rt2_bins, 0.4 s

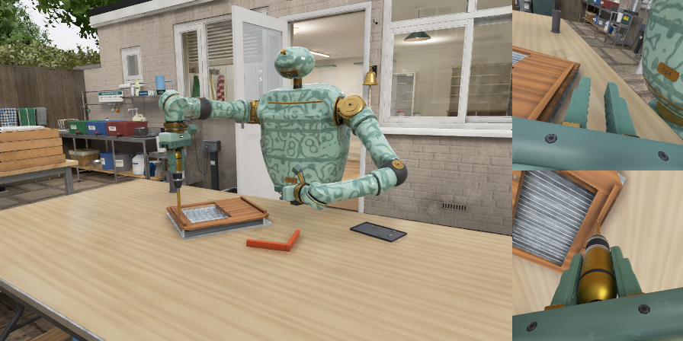R 660 -149 972, 0 -1 -100, 98 18 0, 30. L 383 83 873, -42 -90 -8, -91 42 0, 18. Base. Camera 1456 730 1182, -80 -56 -19, -57 82 -2

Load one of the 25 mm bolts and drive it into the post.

0 128 128 124 128 128 128 214 128 128 128 128 128 128 213 128 128 128
